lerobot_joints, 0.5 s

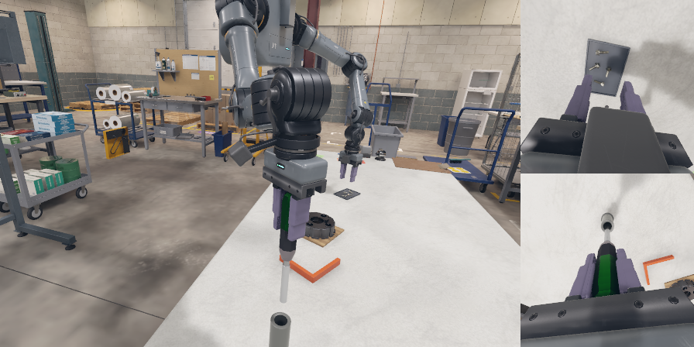R joints 24 24 50 72 -15 -106 -100, 398 -687 311, 0 0 -100, -86 51 0, 28. L joints 66 36 -125 88 -39 -17 27, 366 236 88, -1 -3 -100, -92 40 -1, 44. Torso joints 638. Base. Camera 525 -1080 549, -40 85 -34, 90 43 4
{"right_j1.pos": 23.8, "right_j2.pos": 24.5, "right_j3.pos": 50.4, "right_j4.pos": 71.6, "right_j5.pos": -15.1, "right_j6.pos": -105.7, "right_j7.pos": -99.5, "right_grip.pos": 30, "left_j1.pos": 65.9, "left_j2.pos": 35.7, "left_j3.pos": -124.8, "left_j4.pos": 88.2, "left_j5.pos": -39.2, "left_j6.pos": -16.8, "left_j7.pos": 26.6, "left_grip.pos": 46, "t1.pos": 638.4, "forward.pos": 0.0, "left.pos": 0.0, "turn_left.pos": 0.0}

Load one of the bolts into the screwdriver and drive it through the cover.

{"right_j1.pos": 24.0, "right_j2.pos": 24.5, "right_j3.pos": 50.4, "right_j4.pos": 71.8, "right_j5.pos": -15.1, "right_j6.pos": -106.0, "right_j7.pos": -99.5, "right_grip.pos": 0, "left_j1.pos": 62.1, "left_j2.pos": 33.8, "left_j3.pos": -122.8, "left_j4.pos": 83.7, "left_j5.pos": -39.3, "left_j6.pos": -17.9, "left_j7.pos": 24.3, "left_grip.pos": 46, "t1.pos": 636.9, "forward.pos": 0.0, "left.pos": 0.1, "turn_left.pos": 0.0}
